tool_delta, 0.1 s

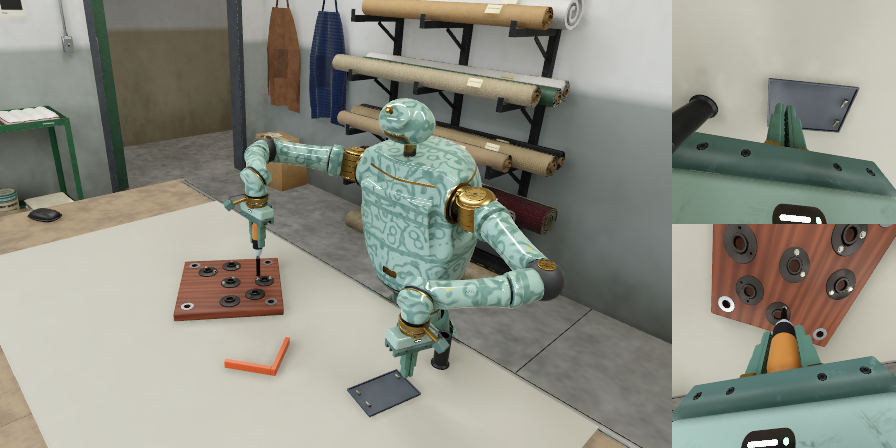R -212 700 1384, 0 100 -1, -66 0 75, 31. L 198 801 936, -1 100 2, -92 0 -40, 3. Base. Camera 863, 2 42 91, 100 -4 0

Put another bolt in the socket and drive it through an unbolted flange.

R498490471502500500469 L458508489496488496498 B500500500
